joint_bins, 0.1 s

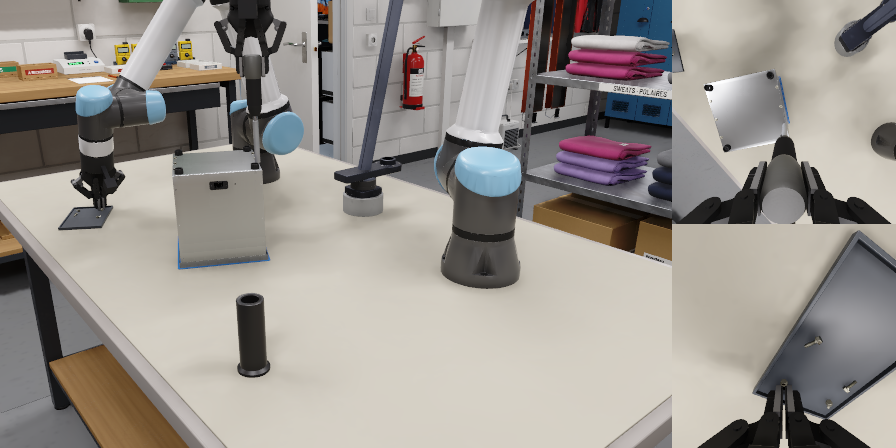R joints -4 16 127 142 110 87, 514 -401 790, -3 -34 -94, 100 -2 -3, 2. L joints 34 -9 93 84 91 88, 339 71 1146, 1 1 -100, -80 59 -1, 34. Camera 964 1124 1275, -58 -74 -35, -79 62 0

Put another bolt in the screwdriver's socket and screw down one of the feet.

128 128 128 128 128 128 0 128 128 128 128 128 128 72
